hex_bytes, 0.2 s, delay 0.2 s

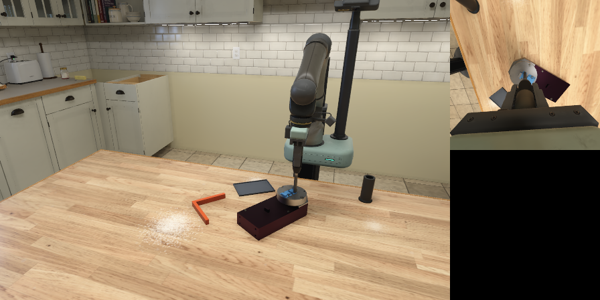R 230 407 883, 0 100 1, -34 1 -94, 30. Base. Camera 608, -1 38 92, 100 2 0

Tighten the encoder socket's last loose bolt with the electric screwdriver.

800800800800800800FF0800800800
